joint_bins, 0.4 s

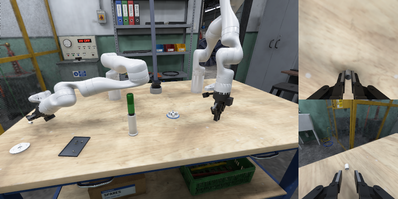R joints 23 91 79 105 -38 40 -69, 356 -710 59, -44 -75 -49, -87 50 0, 30. L joints 5 42 -11 107 14 32 125, 490 235 25, 0 0 -100, -50 87 0, 13. Camera 1072 -216 415, -91 13 -40, 16 99 -2

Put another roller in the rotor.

128 128 128 128 128 128 128 87 127 124 126 127 127 132 128 0
